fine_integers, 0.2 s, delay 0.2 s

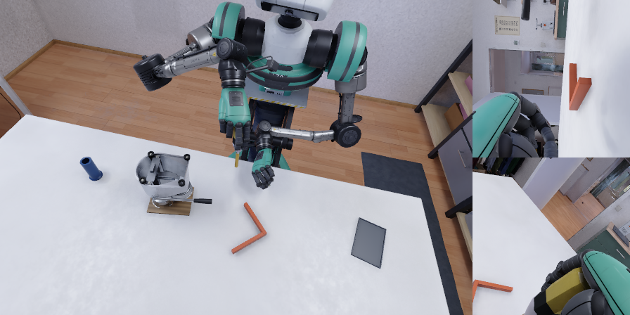R 482 -67 335, 16 2 -99, 93 35 15, 27, tips 15 23 124, 23 65 125, 6 64 125, -10 44 56, -22 42 51. L 431 54 55, 54 62 -57, -84 41 -35, 0, tips 18 -41 106, 19 -54 107, 7 -45 63, -10 -43 56, -22 -42 51. Base. Camera 925 -1 851, -60 -9 -80, -22 97 5
48174,-6660,33502,17247,24782,1624,2651,1466,2340,12425,2338,6545,12537,630,6437,12519,-976,4362,5560,-2159,4178,5053,43114,5434,5496,-13259,17435,2350,0,1806,-4113,10557,1922,-5364,10722,678,-4500,6273,-1005,-4262,5579,-2151,-4165,5079,0,0,0

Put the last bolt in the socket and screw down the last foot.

48157,-6652,33588,17248,24785,1626,1131,1729,5130,11529,2187,5056,12043,635,5275,12018,-983,4366,5546,-2131,4179,5049,45055,711,9493,-9729,17635,3098,0,1873,-4601,10316,2054,-4899,10464,679,-4502,6265,-1018,-4287,5540,-2093,-4111,5116,0,-3,-1
